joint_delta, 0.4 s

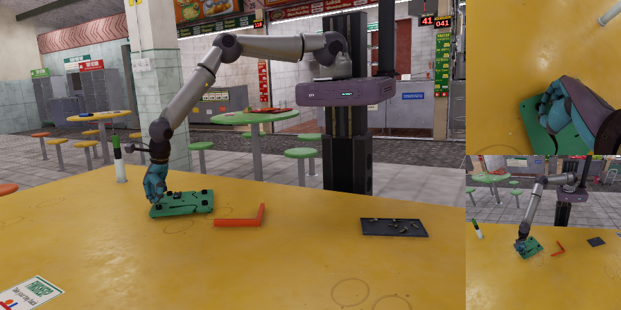R joints 48 85 23 52 131 -42 -85, 561 -396 33, 19 37 -91, -21 -89 -41, 0, tips 17 34 107, 19 55 108, 6 43 71, -10 40 64, -21 40 57. Torso joints 816. Base. Camera 1306 466 421, -79 -58 -22, -57 81 -8

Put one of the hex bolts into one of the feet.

R476491467515477514548501t500501500i500499499m500500500r500500500l500500500 B500500500
